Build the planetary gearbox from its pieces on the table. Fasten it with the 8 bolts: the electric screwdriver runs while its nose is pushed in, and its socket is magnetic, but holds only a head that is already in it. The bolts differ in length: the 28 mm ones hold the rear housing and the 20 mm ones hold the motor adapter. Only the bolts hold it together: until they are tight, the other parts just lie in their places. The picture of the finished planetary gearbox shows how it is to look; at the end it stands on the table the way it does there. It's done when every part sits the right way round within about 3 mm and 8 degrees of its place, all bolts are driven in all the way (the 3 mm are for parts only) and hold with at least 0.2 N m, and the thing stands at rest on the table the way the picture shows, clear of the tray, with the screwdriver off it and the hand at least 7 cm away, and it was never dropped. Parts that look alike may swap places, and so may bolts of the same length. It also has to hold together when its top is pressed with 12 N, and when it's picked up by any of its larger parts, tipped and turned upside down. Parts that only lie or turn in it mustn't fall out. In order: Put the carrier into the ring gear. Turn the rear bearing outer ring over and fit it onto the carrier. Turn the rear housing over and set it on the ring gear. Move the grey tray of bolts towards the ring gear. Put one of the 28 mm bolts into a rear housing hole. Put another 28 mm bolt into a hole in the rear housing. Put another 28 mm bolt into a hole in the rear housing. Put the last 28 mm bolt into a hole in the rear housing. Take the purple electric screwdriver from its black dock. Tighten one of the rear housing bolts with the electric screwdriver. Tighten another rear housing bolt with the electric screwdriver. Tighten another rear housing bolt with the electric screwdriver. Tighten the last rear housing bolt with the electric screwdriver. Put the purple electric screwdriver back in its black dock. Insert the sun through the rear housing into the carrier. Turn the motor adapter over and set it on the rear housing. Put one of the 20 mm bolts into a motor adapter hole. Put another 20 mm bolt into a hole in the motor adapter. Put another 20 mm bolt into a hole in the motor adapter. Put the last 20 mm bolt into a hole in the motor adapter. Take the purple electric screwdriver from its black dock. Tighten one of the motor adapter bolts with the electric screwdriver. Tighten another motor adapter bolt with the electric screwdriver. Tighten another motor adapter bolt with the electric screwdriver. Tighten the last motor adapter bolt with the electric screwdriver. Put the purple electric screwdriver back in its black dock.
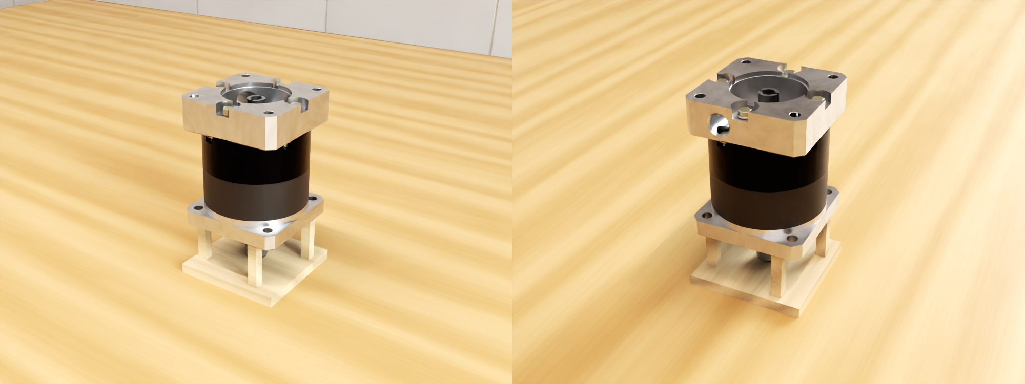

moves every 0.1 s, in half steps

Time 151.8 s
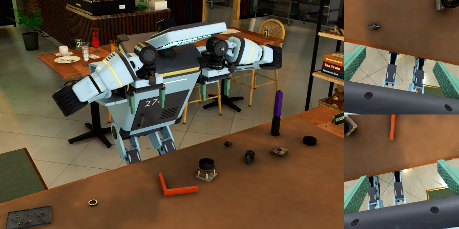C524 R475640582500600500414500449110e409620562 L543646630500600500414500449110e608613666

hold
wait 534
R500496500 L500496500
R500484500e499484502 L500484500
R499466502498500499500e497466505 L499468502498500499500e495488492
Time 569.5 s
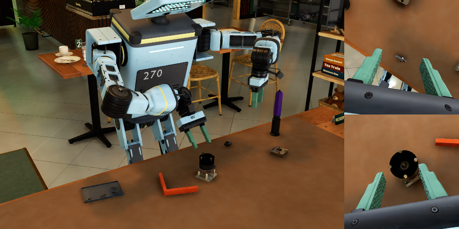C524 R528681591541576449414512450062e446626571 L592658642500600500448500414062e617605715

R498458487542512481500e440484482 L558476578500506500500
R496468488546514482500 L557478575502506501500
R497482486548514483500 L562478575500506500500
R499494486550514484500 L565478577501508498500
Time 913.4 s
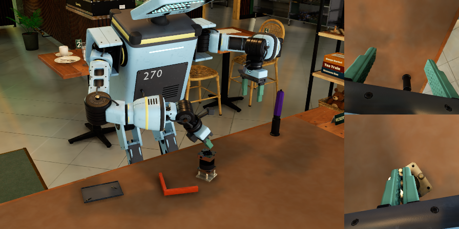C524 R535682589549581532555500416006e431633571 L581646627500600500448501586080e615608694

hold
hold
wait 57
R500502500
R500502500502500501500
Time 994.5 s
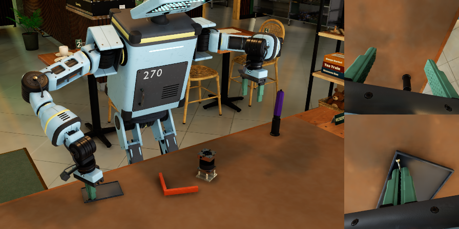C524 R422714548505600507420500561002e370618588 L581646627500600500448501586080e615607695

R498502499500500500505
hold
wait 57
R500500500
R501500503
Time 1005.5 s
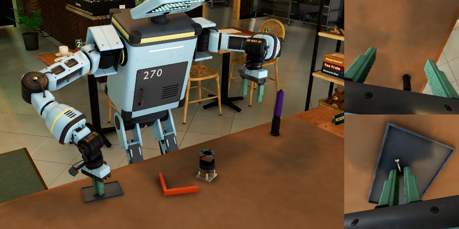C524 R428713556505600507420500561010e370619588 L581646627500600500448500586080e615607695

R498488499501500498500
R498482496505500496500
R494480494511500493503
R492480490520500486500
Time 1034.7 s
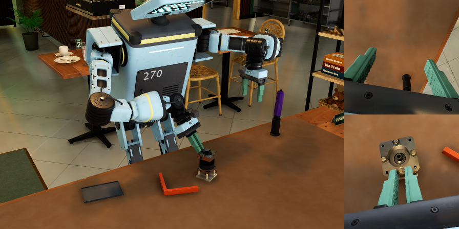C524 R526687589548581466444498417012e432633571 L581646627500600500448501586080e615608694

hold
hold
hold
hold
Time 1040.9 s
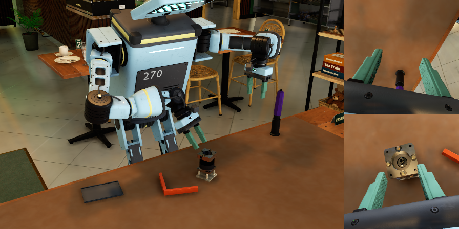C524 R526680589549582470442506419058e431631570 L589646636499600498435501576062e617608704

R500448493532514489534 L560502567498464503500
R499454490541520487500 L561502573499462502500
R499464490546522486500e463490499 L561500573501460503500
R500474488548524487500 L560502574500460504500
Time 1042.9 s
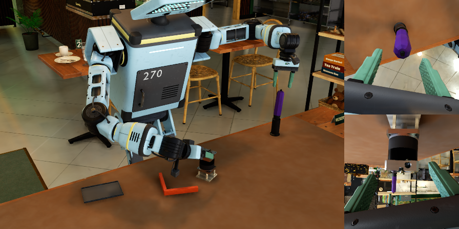C524 R526688577554552566417519553084e428645576 L628653681493600494400493500062e605601757

R504568498537506520500
R506558506528506515500
R507542511517504510500
R506526513509502505500 L500500500
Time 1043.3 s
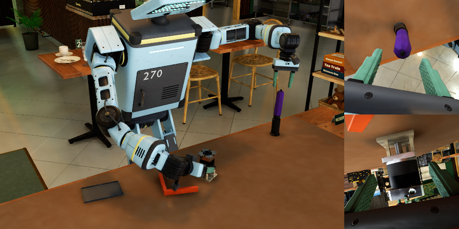C524 R527699578552544574418501557084e439650581 L628653681493600494400493501062e605601757

R507512511
R504506505
R502502501
hold
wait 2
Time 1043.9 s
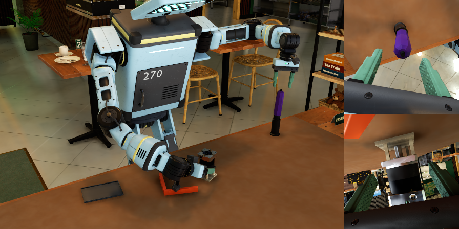C524 R528700579552544574418500557084e440651582 L628653681493600494400493501062e605601757

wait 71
L500502500
L498508499
L498516499
L498524496
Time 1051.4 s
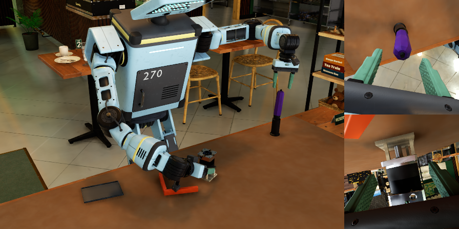C524 R528700579552544574418500557084e440651582 L628655681493600493400493500062e605601757

L498532496499498497500
L498538496
L497540498
L498542496
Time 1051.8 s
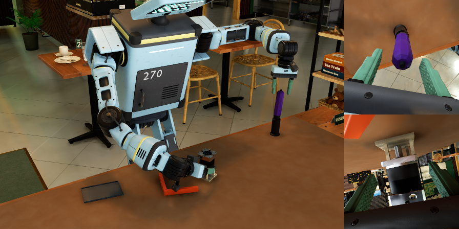C524 R528700579552544574418500557084e440651582 L627663680494600493400494500062e605601757

L500542496
L499540497
L498534499
L498526499
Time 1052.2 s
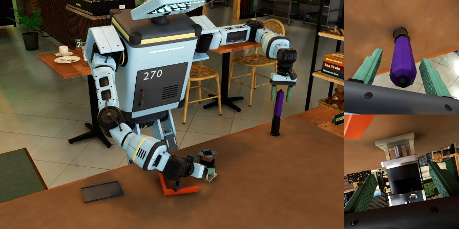C524 R528700579552544574418500557084e440651582 L627671680494600493400494500062e606602755

L498516499
L500508500
hold
L500502500
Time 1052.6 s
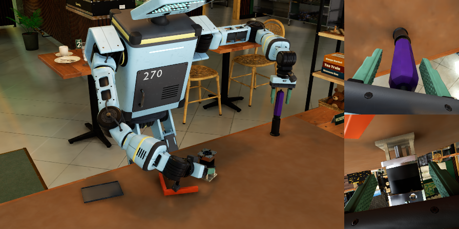C524 R528700579552544574418500557084e440651582 L627674680494600493400494500062e606603755

L500500500500500500493
L500500500
L500500500500500500493
L500500500
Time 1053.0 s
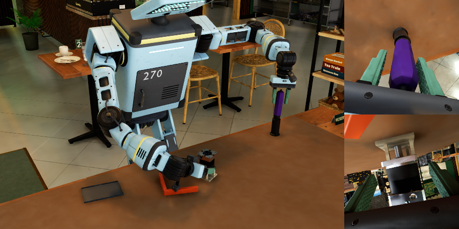C524 R528700579552544574418500557084e440651582 L627674680494600493400494500047e606603755

L500500500500500500493
hold
L500500500500500500493
hold
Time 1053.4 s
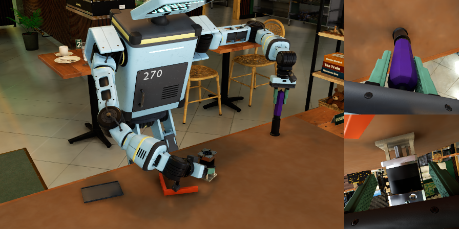C524 R528700579552544574418500557084e440651582 L627674680494600493400494500034e606603755

L502500501500500500493
hold
L504500500
hold
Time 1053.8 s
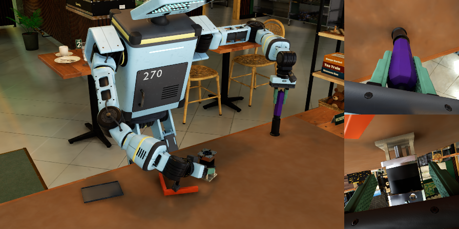C524 R528700579552544574418500557084e440651582 L626674680493600493400493500032e606603755

L504500500499500497493
L504500500499500497504
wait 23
R502500501
R504502505 L503498499502498497500
R506504509 L504496498
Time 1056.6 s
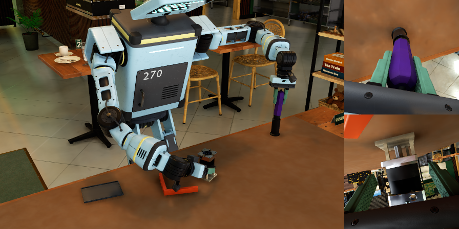C524 R528700580552544574418500557084e440651582 L626674680494600494400494500032e606603755

R511508516e506498501 L502492497504500493500
R517512522 L499486495505500491500
R518516525 L497474493506500490500
R515518526 L495460492507500493500
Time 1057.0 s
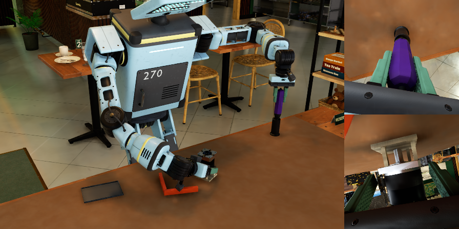C524 R532703584552544574418500557084e442652583 L626670679499600498400499500032e607603753

R513512522 L496446495505500496500
R509508515 L497440498
L494438494501500498500
R502500501500500500493 L488438488
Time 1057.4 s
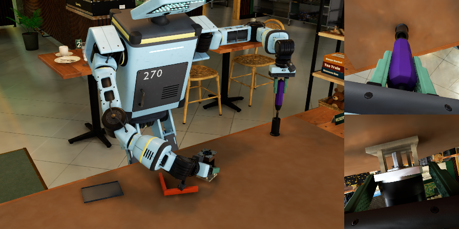C524 R533705587552544574418500557084e443653584 L625658677501600500400501499032e607602753

R501500498 L473448472
R501500498500500500493 L459462456
L445474436
R500500500500500500493 L442482430e525510436
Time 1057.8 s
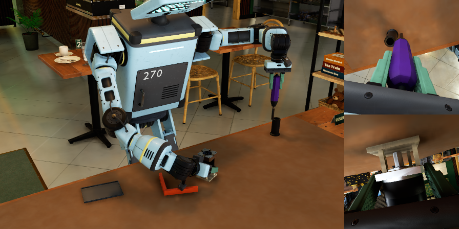C524 R534705587552544574418500557065e444653584 L616650667501600500400501499032e611604746

Re498500499 L438488422
R500500500500500500493 L434490420e524508414
L432494423
R498500499499500502493 L433484426
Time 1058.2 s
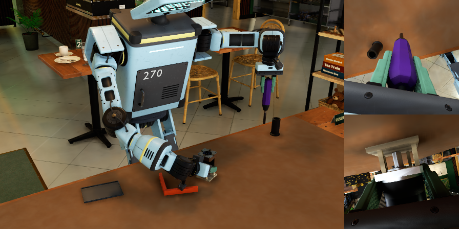C524 R534705587552543574418500557060e444653584 L602648650501600500400501499032e616606727

R498500499500500500500 L428492426
L429490421
R500500500500500500504 L431490418e497500397
L433492422
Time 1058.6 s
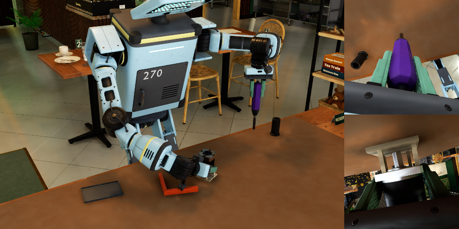C524 R534705587552543574418500557060e444653584 L586647633501600500400501499032e617608705

L434490424
R499500497 L433488426499498502500
L429488424e471492405
L428490426e466472409
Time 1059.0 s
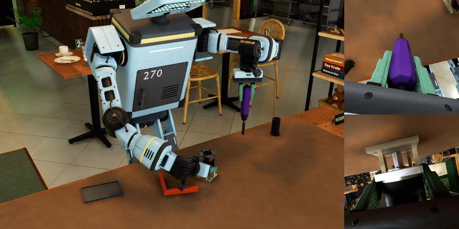C524 R534705587552543574418500557060e444653584 L573645619500600500400500498032e611608684

L429490424
L434488424e454478414
L432492423
R501502498 L430490422
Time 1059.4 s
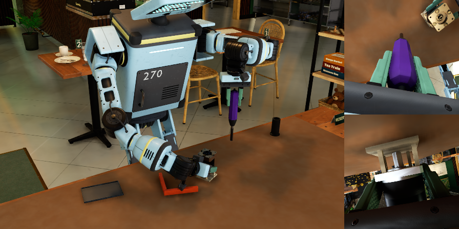C524 R534705587552543574418500557060e444653584 L556643601500600500400500498032e602603665

L433488422
L439490423
L445496429
L450504436e437490450
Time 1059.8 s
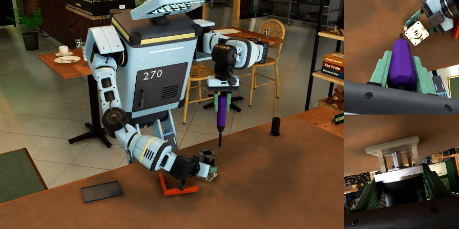C524 R534705587551543574418500557060e444653584 L543642585500600500400500498032e587602649

L461510453
L477514469
L491518485
L497512493
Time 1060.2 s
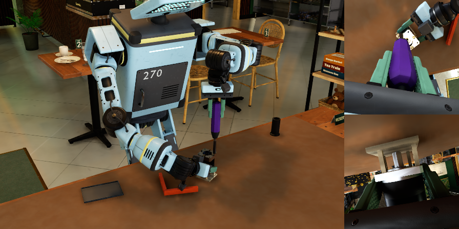C524 R534705587551543574418500557060e444653584 L538646579500600499400500498032e579602644

L498506499
hold
hold
hold
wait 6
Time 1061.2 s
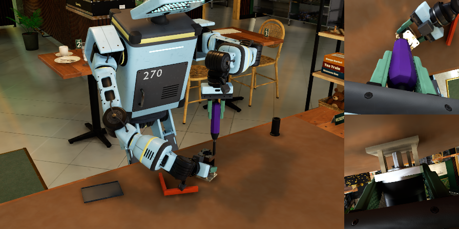C524 R534705587551543574418500557060e444653584 L538646579500600499400500499032e579602644

hold
hold
hold
hold
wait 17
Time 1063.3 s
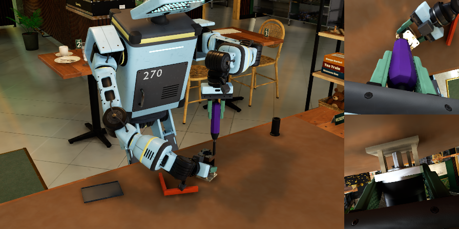C524 R534705587551543574418500557060e444653584 L538646579500600499400500499032e579602644

hold
hold
hold
hold
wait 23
